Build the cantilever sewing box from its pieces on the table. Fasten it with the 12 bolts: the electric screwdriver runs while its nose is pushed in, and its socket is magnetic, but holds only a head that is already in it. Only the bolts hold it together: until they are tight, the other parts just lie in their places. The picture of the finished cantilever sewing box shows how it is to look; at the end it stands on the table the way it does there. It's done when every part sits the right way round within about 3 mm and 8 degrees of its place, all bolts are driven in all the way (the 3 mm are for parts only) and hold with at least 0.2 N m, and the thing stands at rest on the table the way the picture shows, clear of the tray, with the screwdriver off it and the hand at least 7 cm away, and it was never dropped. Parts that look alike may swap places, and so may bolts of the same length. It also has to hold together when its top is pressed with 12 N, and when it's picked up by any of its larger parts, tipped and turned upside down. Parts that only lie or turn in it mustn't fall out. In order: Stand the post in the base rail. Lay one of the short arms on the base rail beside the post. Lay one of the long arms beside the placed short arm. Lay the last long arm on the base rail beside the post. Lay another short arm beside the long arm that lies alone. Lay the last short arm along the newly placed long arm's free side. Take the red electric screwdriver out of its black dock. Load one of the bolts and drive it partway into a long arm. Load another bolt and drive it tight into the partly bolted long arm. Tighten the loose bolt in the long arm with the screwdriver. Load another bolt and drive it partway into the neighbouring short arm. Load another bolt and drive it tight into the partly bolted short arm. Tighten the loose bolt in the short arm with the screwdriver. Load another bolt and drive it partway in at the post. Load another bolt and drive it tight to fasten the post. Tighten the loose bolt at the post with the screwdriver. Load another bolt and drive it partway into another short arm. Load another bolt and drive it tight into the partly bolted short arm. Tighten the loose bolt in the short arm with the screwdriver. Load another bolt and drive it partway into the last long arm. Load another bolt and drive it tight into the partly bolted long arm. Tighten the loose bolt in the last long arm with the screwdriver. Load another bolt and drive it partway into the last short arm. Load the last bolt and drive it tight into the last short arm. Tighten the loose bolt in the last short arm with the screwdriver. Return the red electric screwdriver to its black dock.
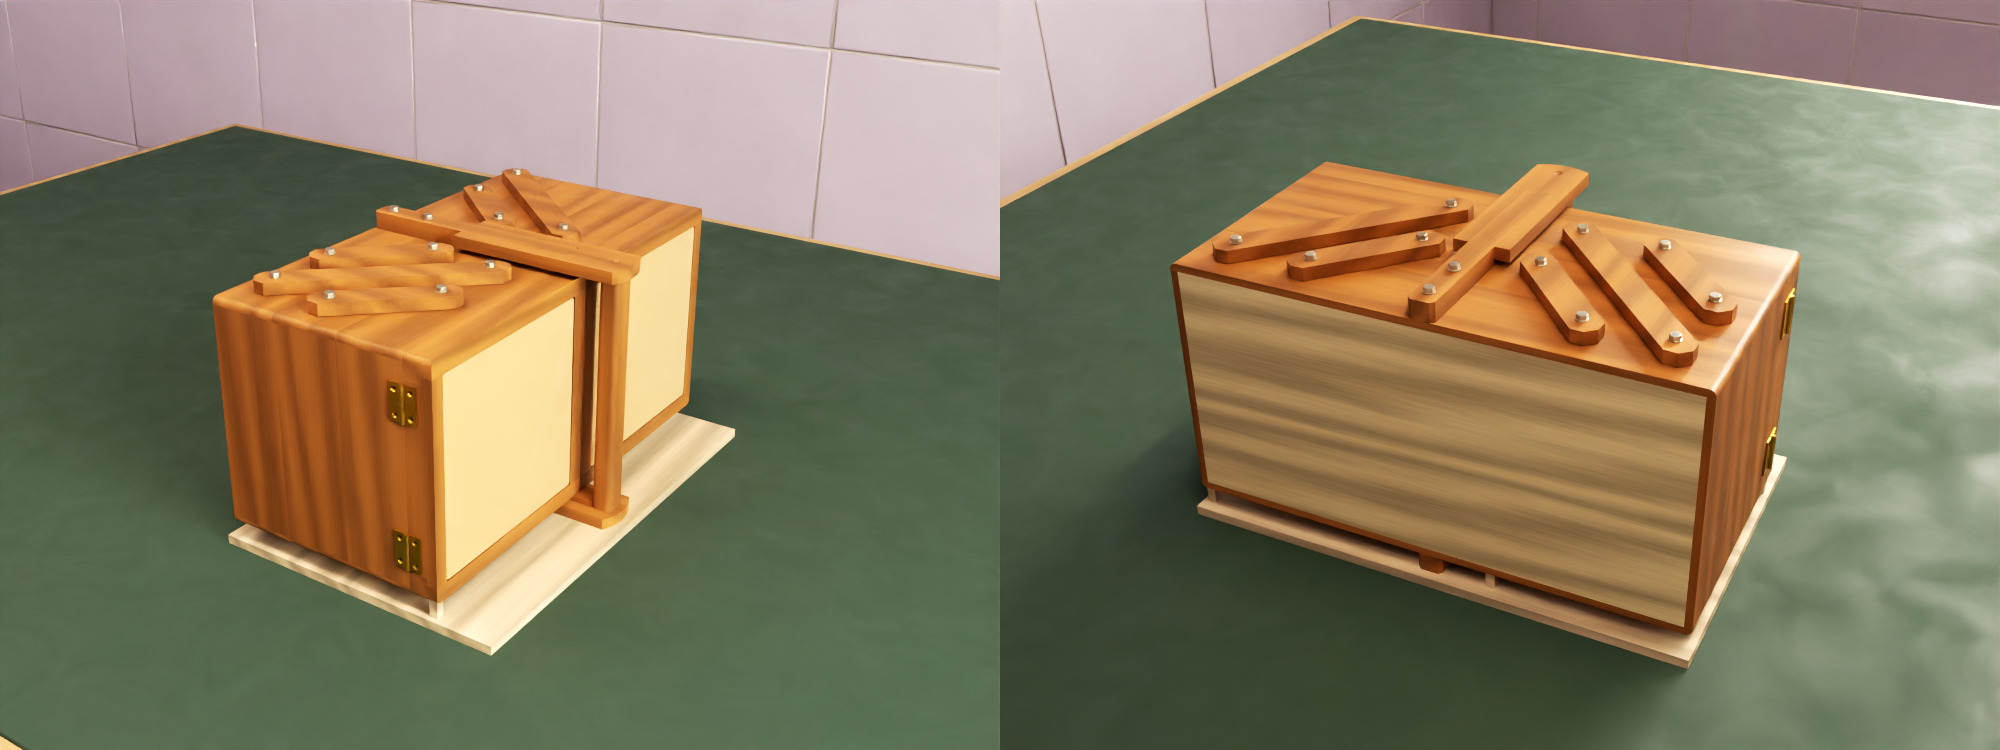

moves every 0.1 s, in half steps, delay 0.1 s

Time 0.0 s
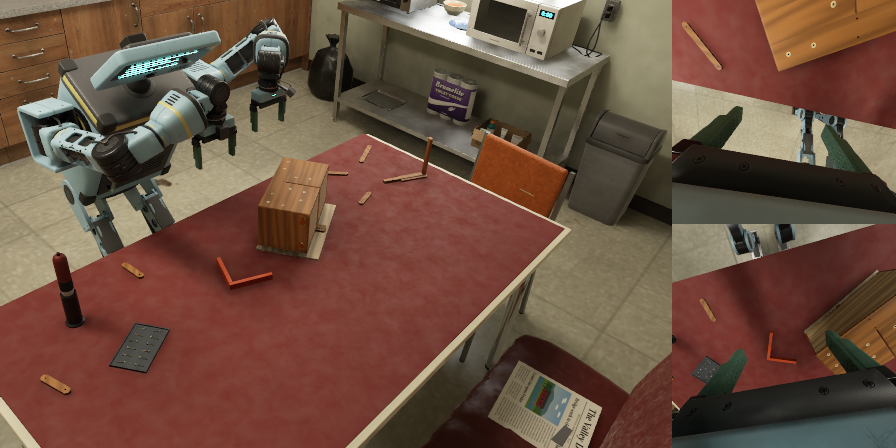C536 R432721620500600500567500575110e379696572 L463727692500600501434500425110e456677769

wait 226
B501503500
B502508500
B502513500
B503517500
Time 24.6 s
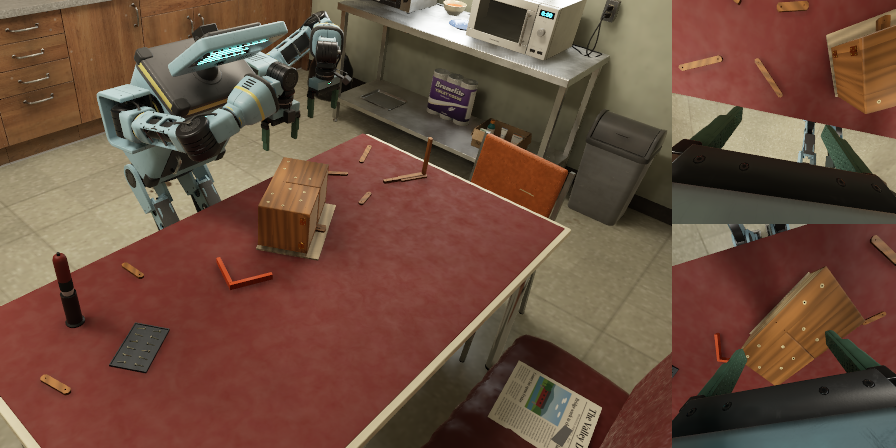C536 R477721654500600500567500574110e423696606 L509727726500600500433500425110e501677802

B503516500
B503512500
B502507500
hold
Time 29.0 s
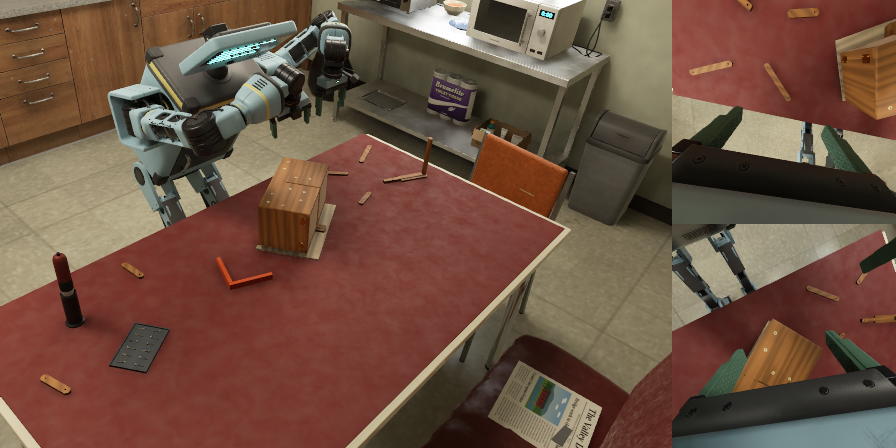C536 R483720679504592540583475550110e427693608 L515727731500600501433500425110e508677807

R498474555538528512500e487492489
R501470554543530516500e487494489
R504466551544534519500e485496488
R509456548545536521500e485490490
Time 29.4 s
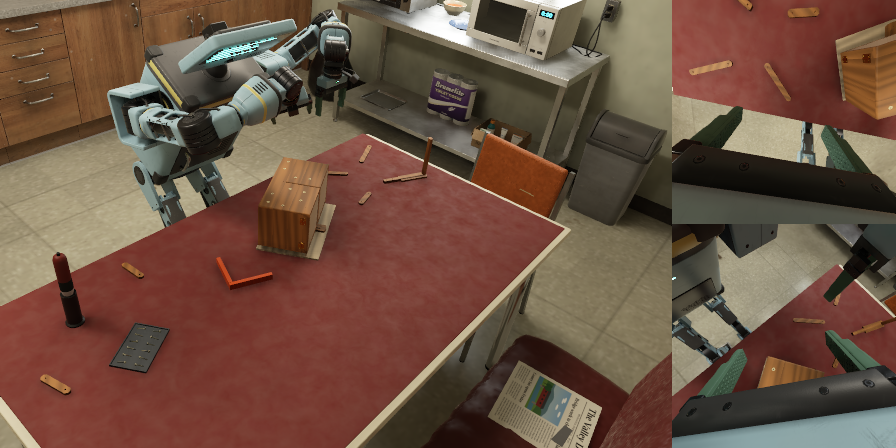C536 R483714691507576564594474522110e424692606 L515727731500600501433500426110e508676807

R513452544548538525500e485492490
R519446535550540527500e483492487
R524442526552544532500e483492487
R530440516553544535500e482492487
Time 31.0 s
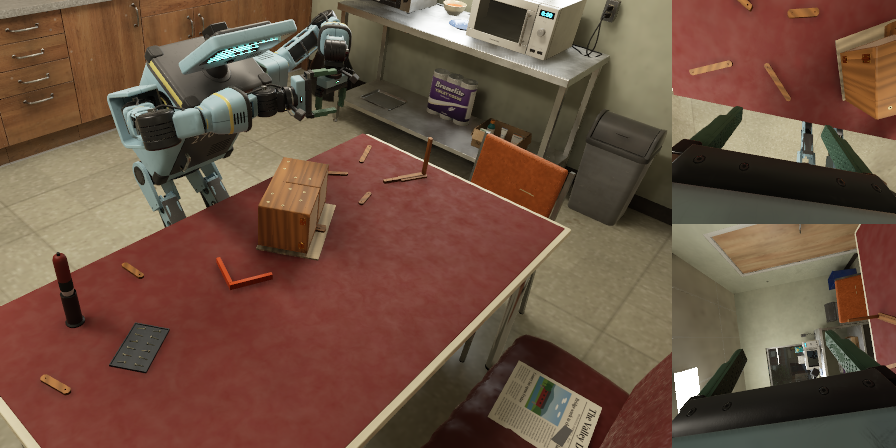C536 R516676653594495534503600505110e401684593 L515727731500600500433500425110e508677807

R480542349579558540500
R464552358576558537500e449502483
R448562371572558536500
R435570388568556534500
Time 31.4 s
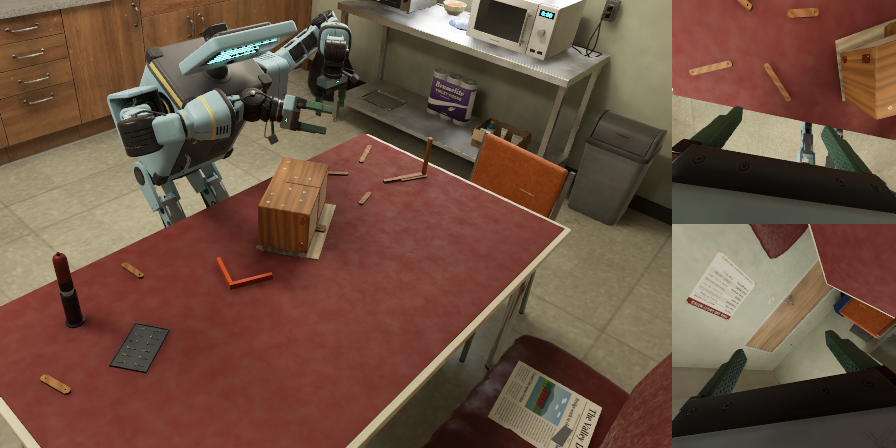C536 R510686620598517493491577563110e390687588 L515727730500600500433500425110e508677807

R423574403565554533500e451504488
R416576421558552533500
R410572438554550533500
R407568452550546532500
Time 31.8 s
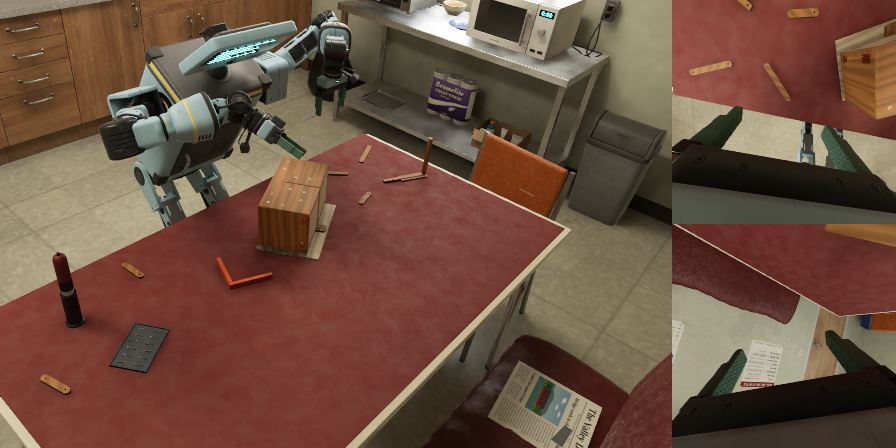C536 R493703600582549471509538592110e379689585 L515727730500600500433500425110e508677807

R406562465544544530500
R407556475540542530500
R409548485536538529500
R415540494532534527500
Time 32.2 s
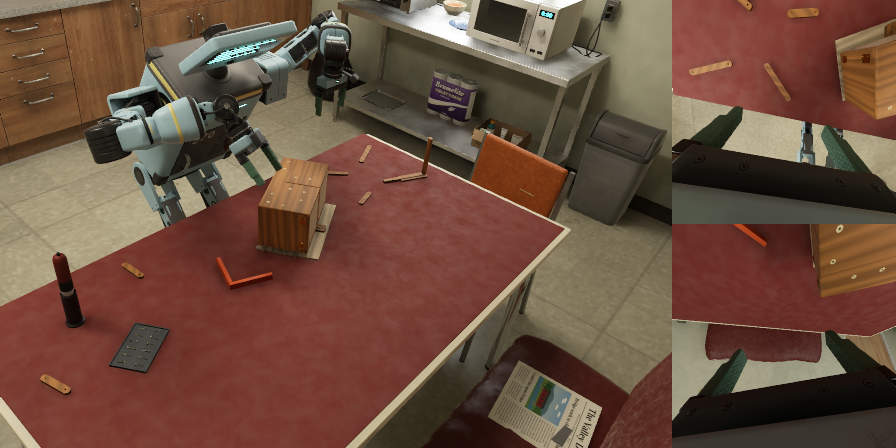C536 R472716593558575469535511593110e370691583 L515727730500600500433500426110e508677807

R422534498527530525500
R427530500523528524500
R435524503520524520500
R440518505518520520500
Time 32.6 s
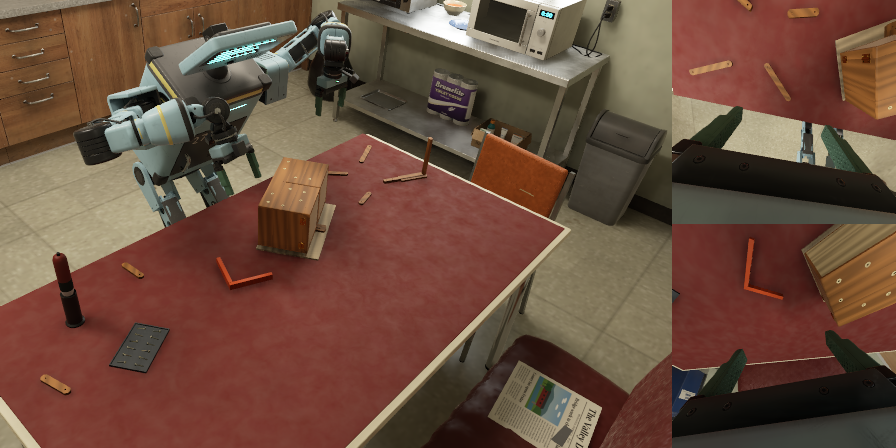C536 R454724593536590475555501584110e364692583 L515727731500600500433500425110e508677807

R450512507515516516500
R459510506510514512500
R468508505508510512500
R477506504507508509500
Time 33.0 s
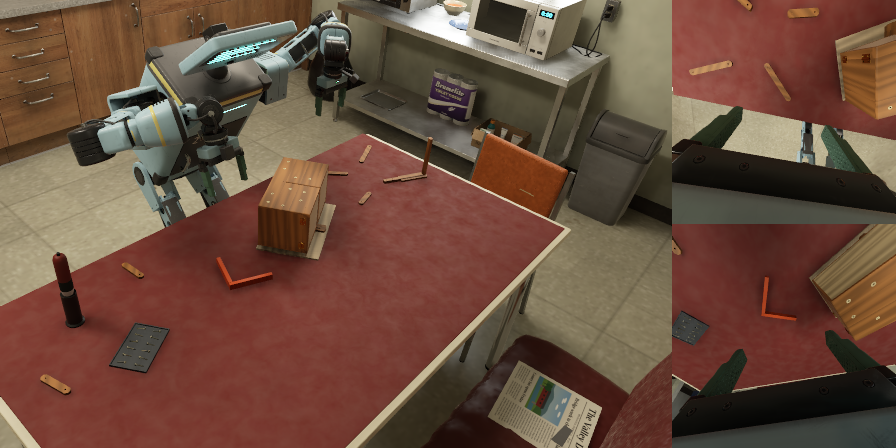C536 R444727594523595481564500577110e360693583 L515727730500600500433500426110e508677807

R487502501
hold
R500500500
hold
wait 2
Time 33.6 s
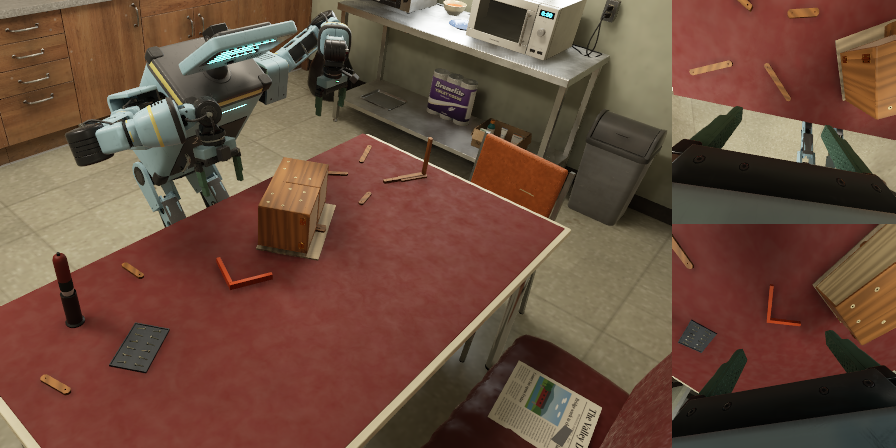C536 R441727594520596483566500575110e359694583 L515727731500600501433500425110e508677807

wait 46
L504500501500498500500
L507500503497494501500
L514498503496492500500e496504509
L518498504496490500500
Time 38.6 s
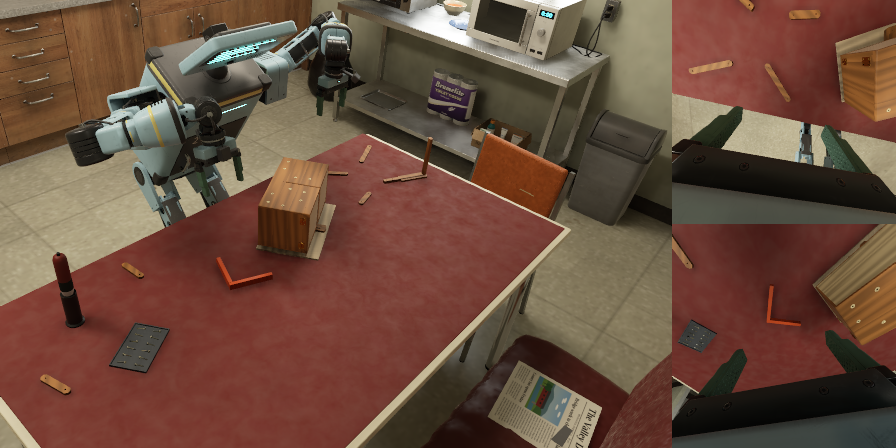C536 R441727594520596483566500575110e359694583 L516727731500600499435499424110e508678808

L521500508495488502500e495510513
L524502509492486503500
L528500511492484503500e496518518
L532502512492482503500e494516517
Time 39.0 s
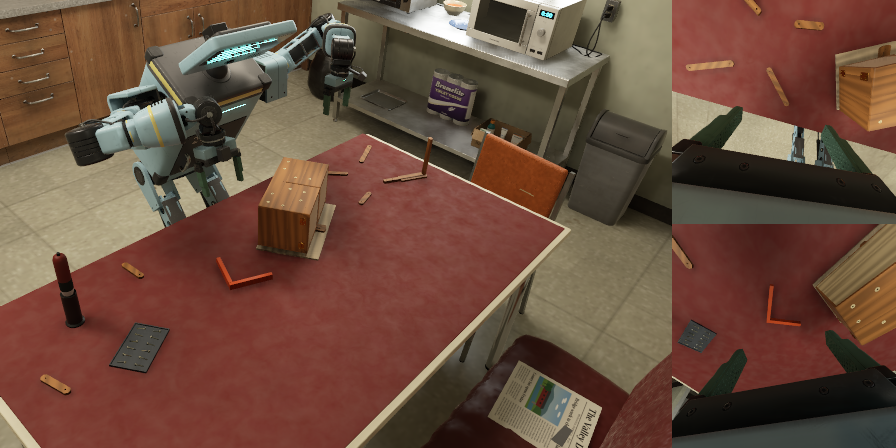C536 R441727594520596483566500575110e359693583 L521726732498600494443494418110e507681811

L536504513490480503500e496522518
L537508514490478505500e497530518
L541510516489476507500e496530516
L543512516489476507500
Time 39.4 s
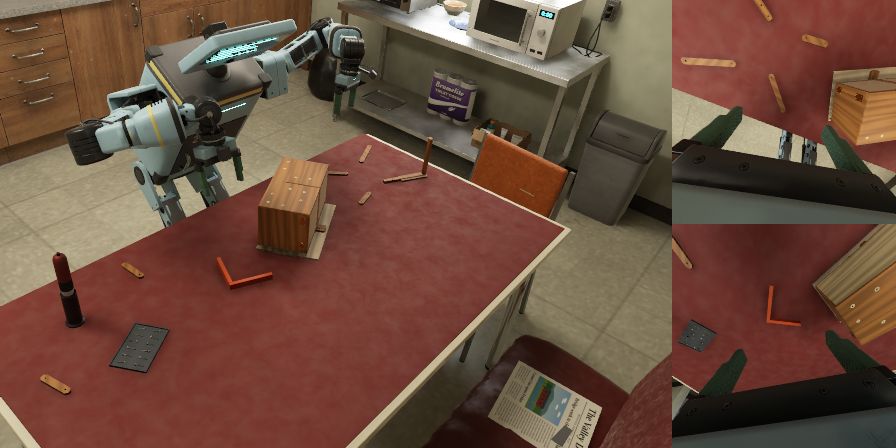C536 R441727594520596483566500575110e359693583 L529728736496599486457486411110e506686815

L545514517491476507500e501536513
L545522517490476509500
L544526514490476509500
L544530512489476511500e504538506
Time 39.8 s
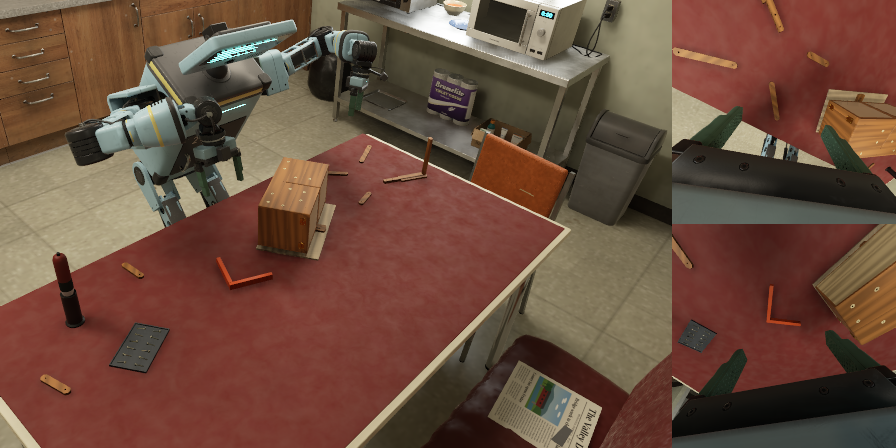C536 R441727594520596483566500575110e359693583 L539732739493597477476476406110e506694818

L543534510491476512500e508542501
L543538505494478511500e514544497
L542542503494480511500e515542493
L541544498496480511500
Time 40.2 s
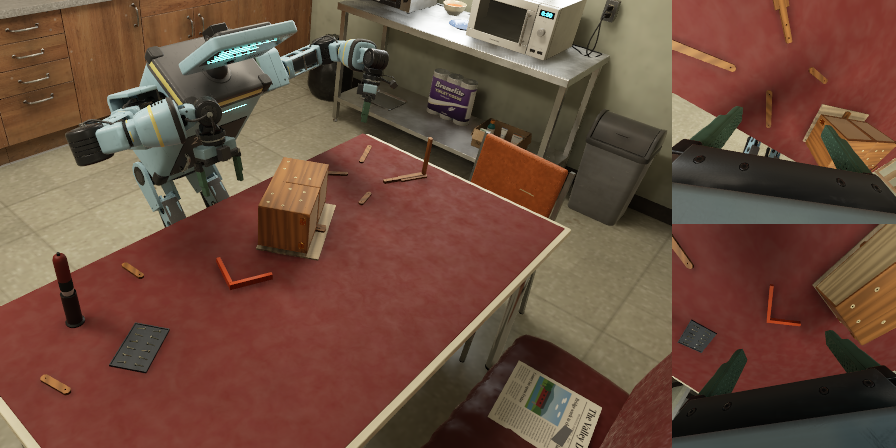C536 R441727594520596483566500575110e359693583 L548739741489595469495469405110e508704818

L538548495498482512500
L536546490498484510500
L535548487500484511500e524532477
L534546485503486510500e526524471
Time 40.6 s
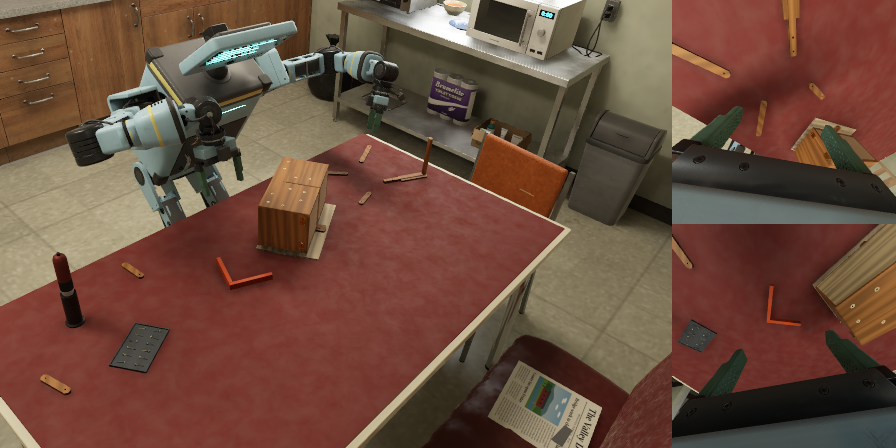C536 R441727594520596483566500575110e359694583 L556750739485593466510467406110e513712815

Re502500501 L533544480505488508500e527516469
L531544480508488507500
L534536479509488505500e529510462
R500496500500500500500 L534532479509490504500e527500463
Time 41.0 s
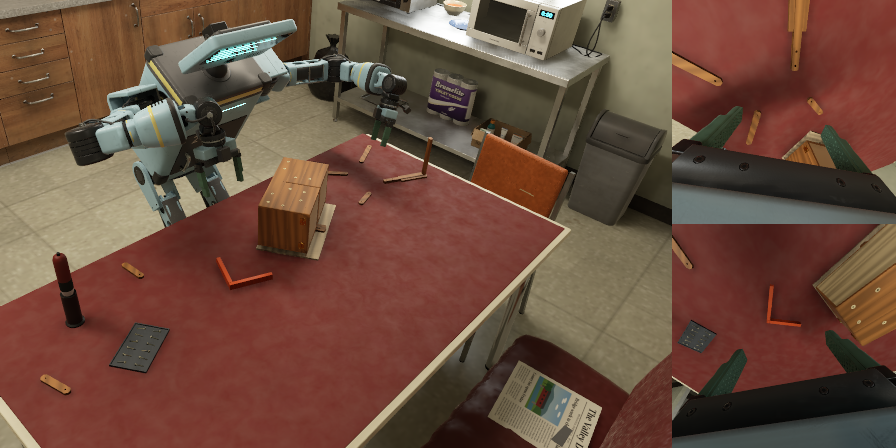C536 R441727595520596483566500575110e359693583 L564759735482593468521472406110e518718808

L530530482510490502500e524498464
L530526483513492499500e522496465
L530520488514492497500e522490465
L531516490514492497500
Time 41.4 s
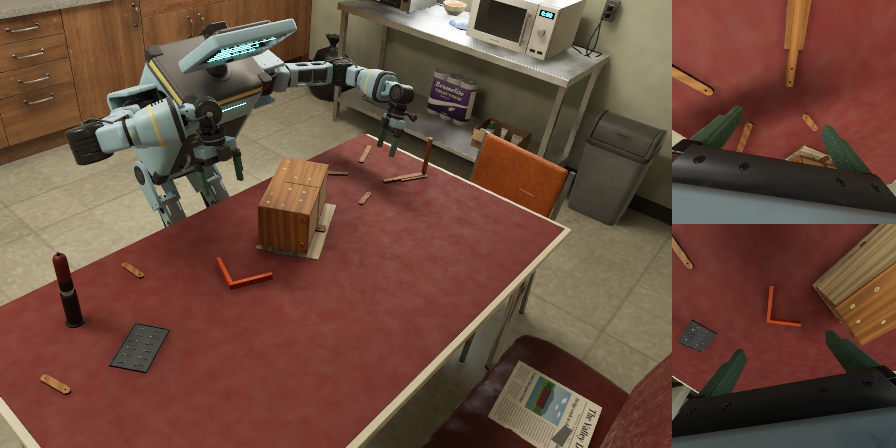C536 R441727595520596483566500575110e359693583 L570765732482595474527479406110e524717800

L533508493513492494500e516486468
L532504495513492494500e516478470
L532500499513492494500
L529498502514494492500e512482475
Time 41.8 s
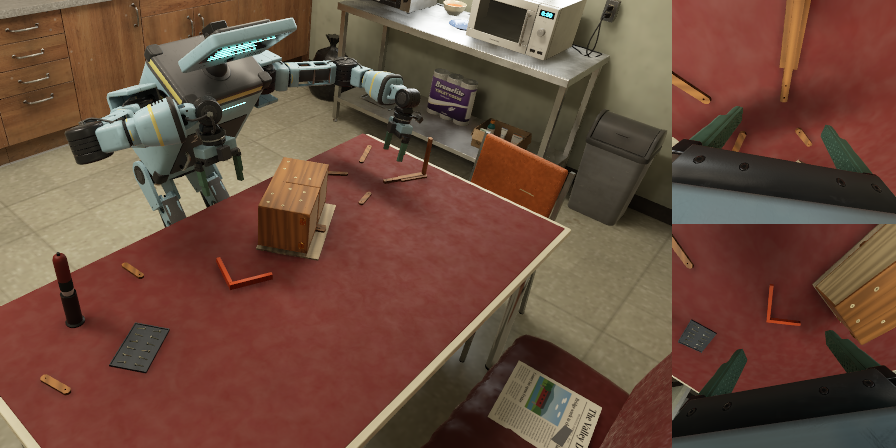C536 R441727595520597483566500575110e359692583 L578767730487598484533489406110e528714792

L531490503512494492500
L528490504512494492500e508476478
Re502506501 L525492507512494492500
L525488507509494493500e506480485
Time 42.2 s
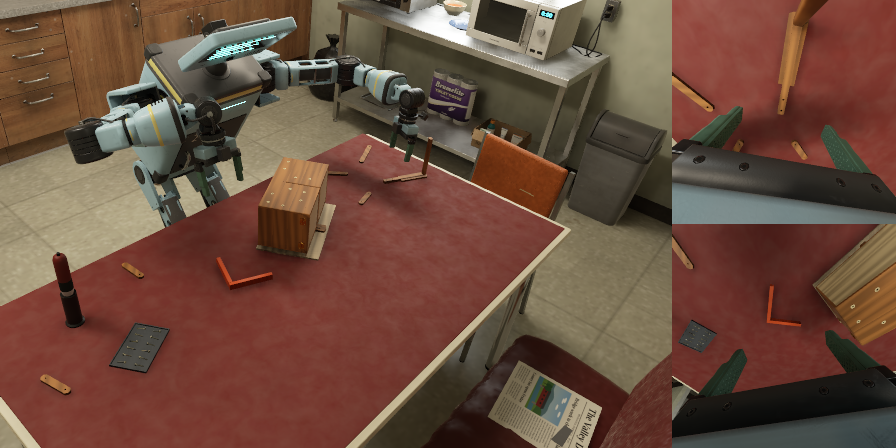C536 R441727594520596483566500575110e358692583 L584765731494600493537496407110e530710787

Re503504499 L521490508508494495500
L519482505507496494500e502476488
L512496507506496496500
L512492502504498495500
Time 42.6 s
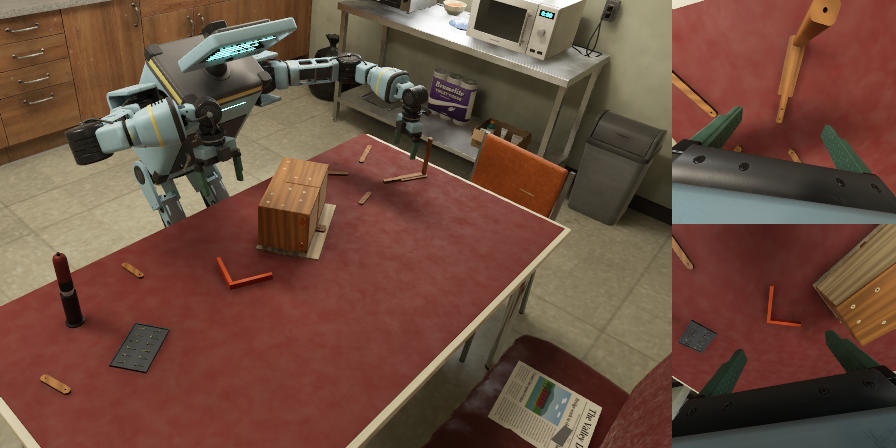C536 R441727594520596483566500575110e359693583 L588763733498600499541499409110e531707784

L505498504
hold
hold
hold
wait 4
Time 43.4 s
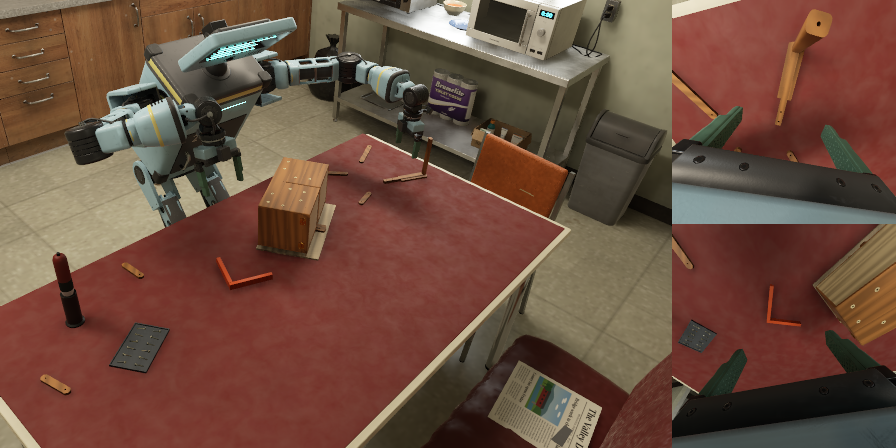C536 R441727594520596483566500575110e359693583 L589762733499600500541500409110e531706783

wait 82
L500500500500500500460
L502512501500498500460
L502528501500498500460
L500554500501500498460
L501574498501500498470
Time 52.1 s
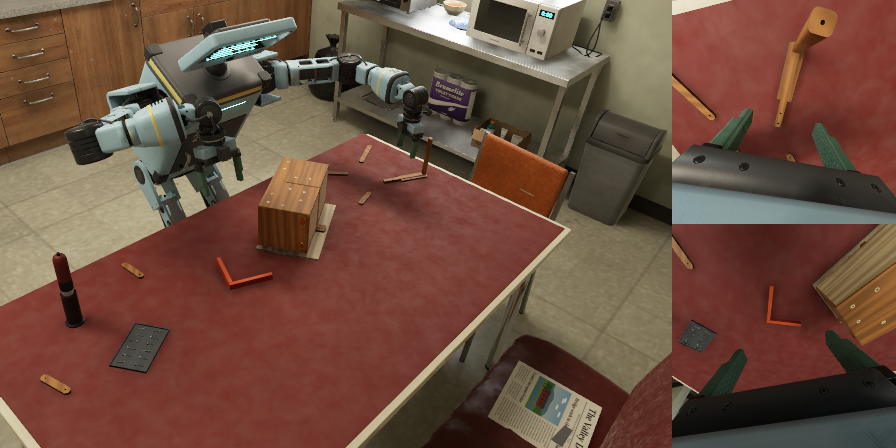C536 R441727594520596483566500575110e359693583 L590765733499600500542500409076e531707783

L500580500
L497574501
L497558501
L498540499500500500500
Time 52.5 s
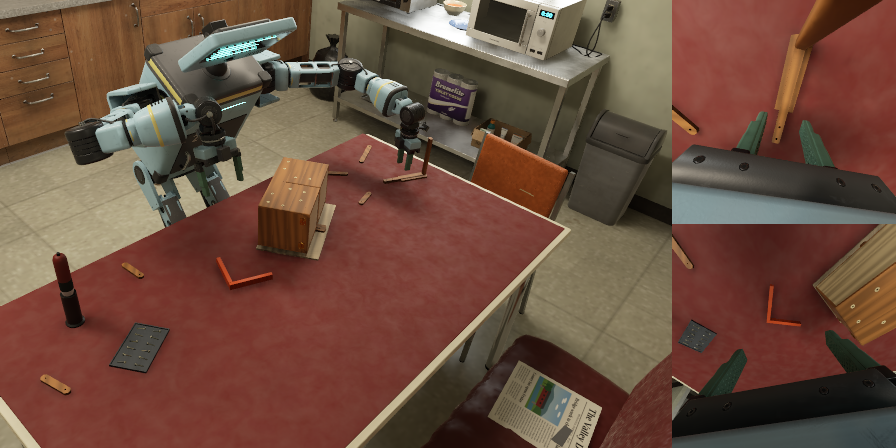C536 R441727594520596483566500575110e359693583 L589782733500600500542500409046e531713782

L500520500
hold
L500500500
hold
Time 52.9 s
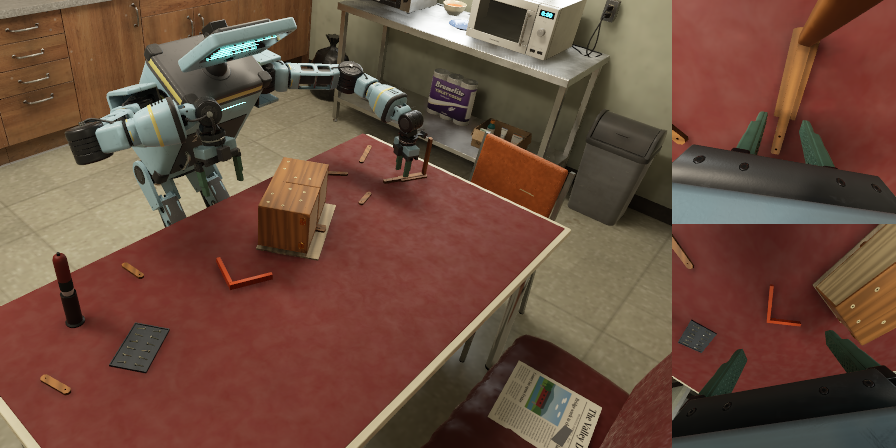C536 R441727595520596483566500575110e359693583 L589787733500600500542500409046e532715781

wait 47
L500500500500500500485
L499502497
L495506496e501494498
L493508495
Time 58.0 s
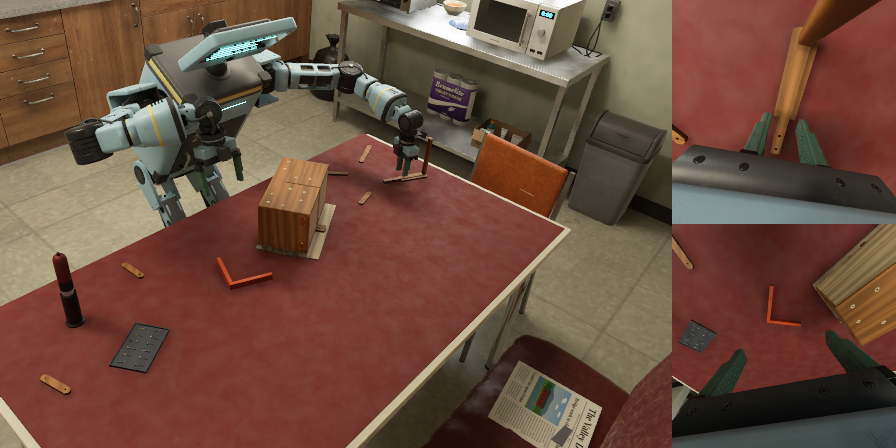C536 R441727595520596483566500575110e359693583 L589787733500600500542500409031e532715781

L493508495
L493508497
L493506497500502500500
L493506497
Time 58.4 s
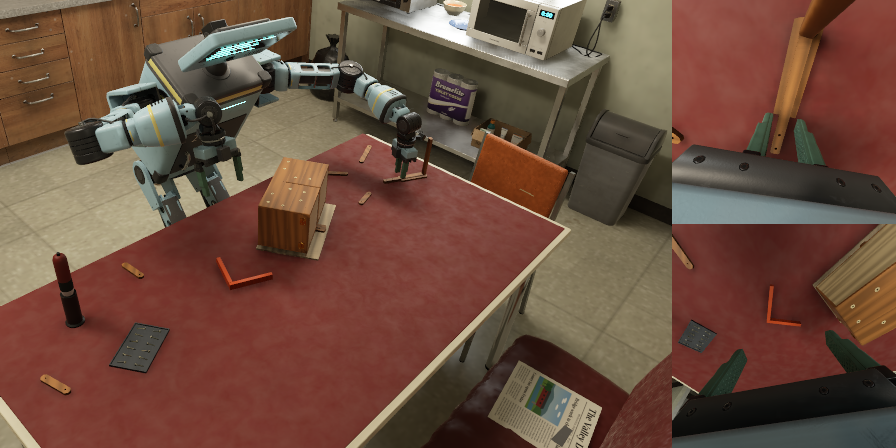C536 R441727594520596483566500575110e359692583 L588789732500600500542500409031e532714781

L491506496
L491506495
L493506495
L493506495
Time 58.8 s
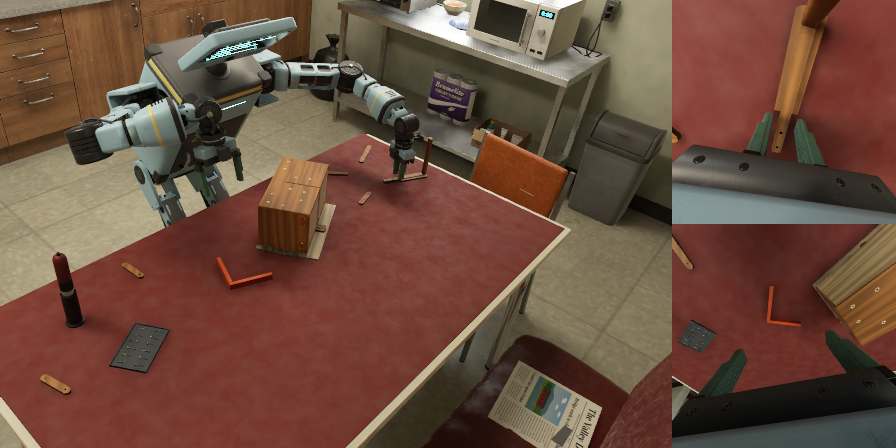C536 R441727595520596483566500575110e359692583 L586790731500600500541500409031e531715782

L493506495
L493506497
L493508497
L494510500
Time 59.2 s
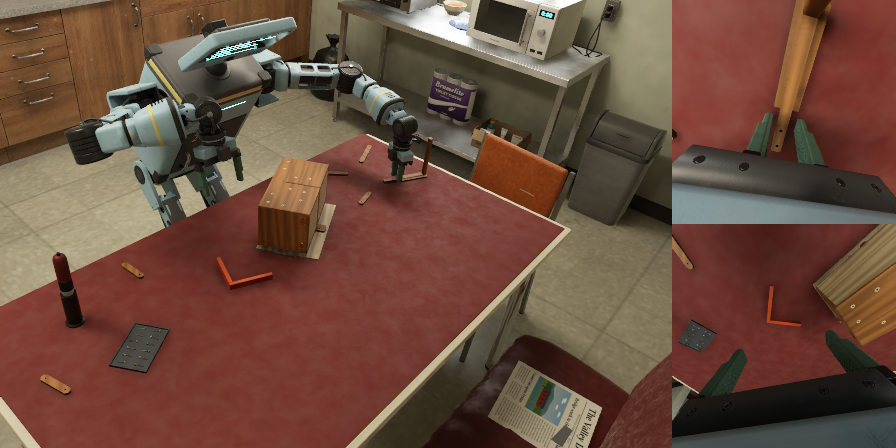C536 R441727594520596483566500575110e359692583 L584792730500600500541500409031e531715782

L497510501
L499510502
L500512500
L503512499
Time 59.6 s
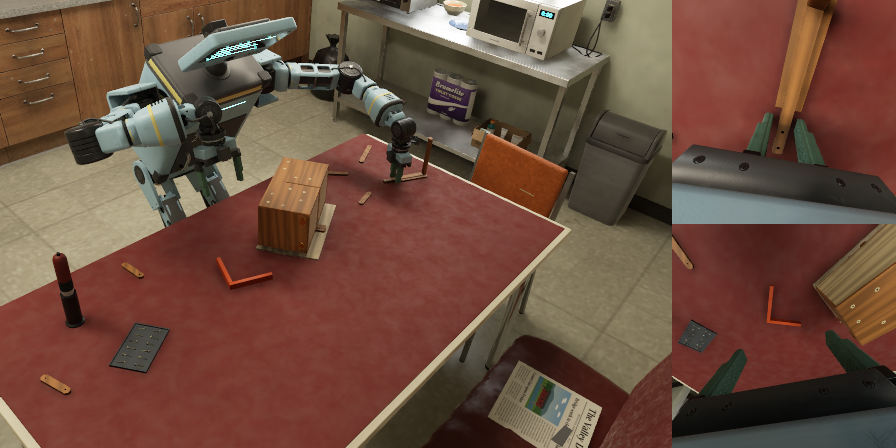C536 R441727595520596483566500575110e359692583 L583794730500600501541500409031e531716782

L503510499
L500500500
hold
hold
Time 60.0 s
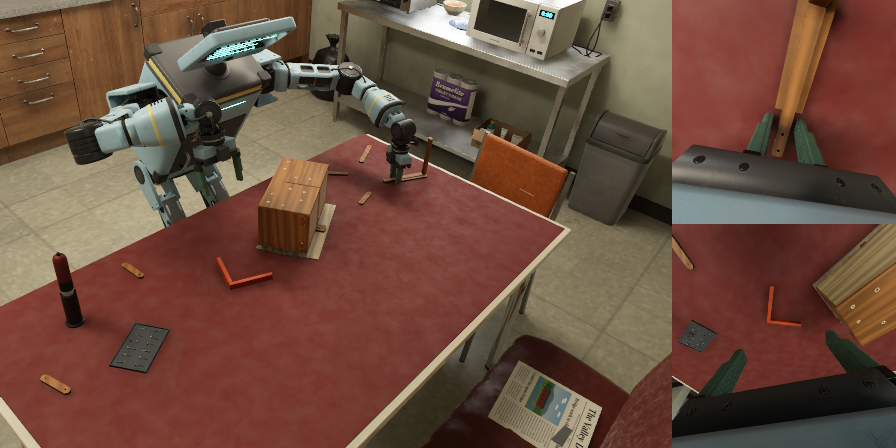C536 R441727595520596483566500575110e358692583 L583795730500600500541500409031e531716782

hold
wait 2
L501500498500500500469
hold
hold
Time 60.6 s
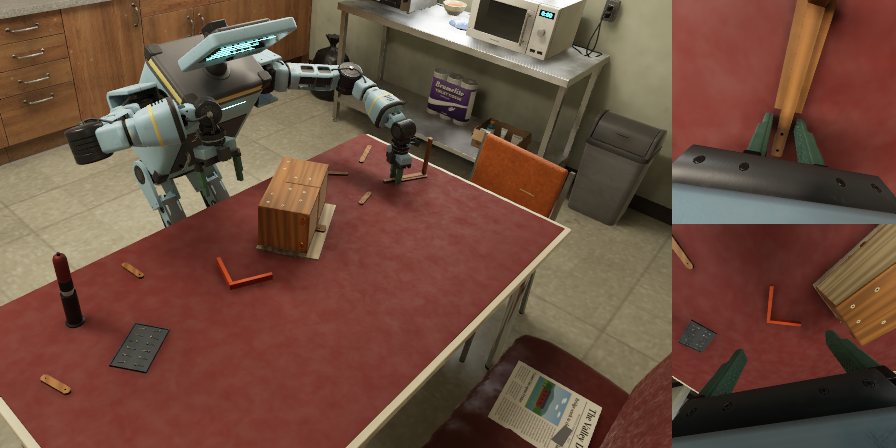C536 R441727595520596483566500575110e359692583 L583795730500600500541500409023e531716782

hold
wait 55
L500496500
L499484502
L499468502
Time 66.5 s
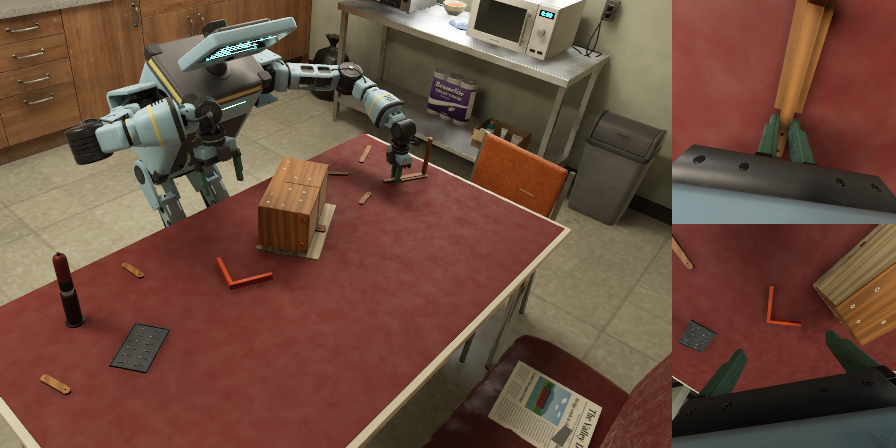C536 R441727594520596483566500575110e359692583 L583795730500600500541500409015e531716782

L499456502
L497450492497502501500
L487448465490508503500
L474452439481514504500
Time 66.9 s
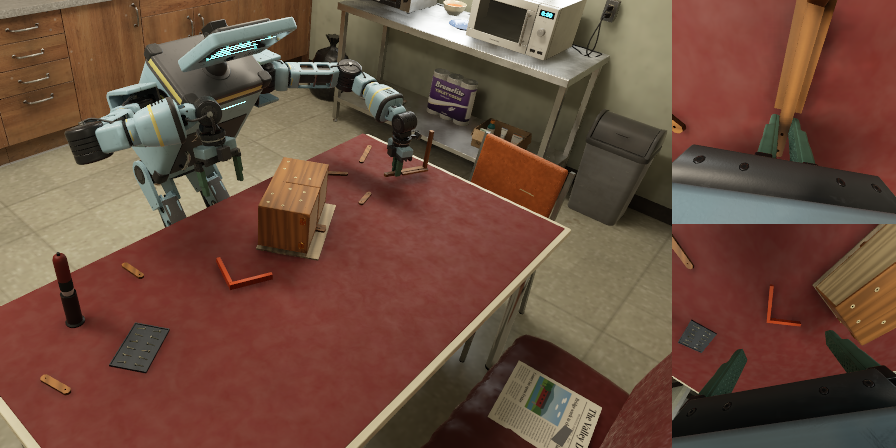C536 R441727595520596483566500575110e359692583 L583786730500600499540499409015e531714784

L463462418474518505500
L454468408470520506500e503494493
L445470402466520506500
R503500503503500499460 L441468403464520506500
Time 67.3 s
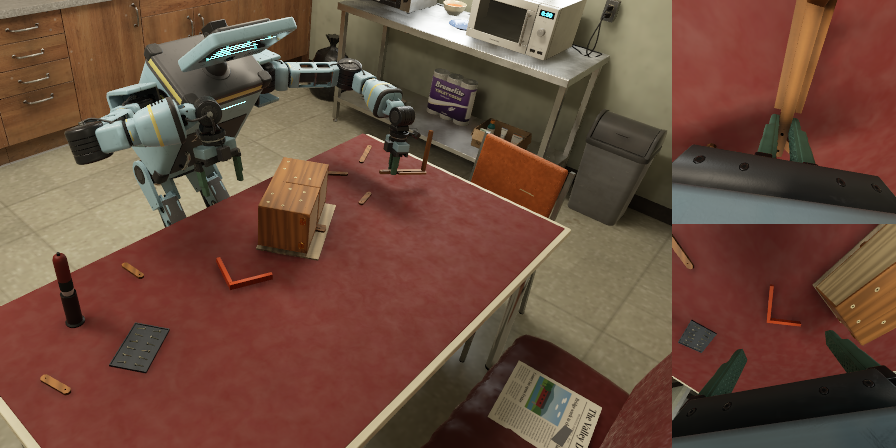C536 R441727594520596483566500575110e359692583 L575777713495598482529484406015e531712783

R511498511511496493460 L440466405466520506500
R524496522523492490460 L441462407464520506500e503502493
R549492540534490483461 L439458413462518505500
R571490555540488479500e530510494 L439452419462518505500
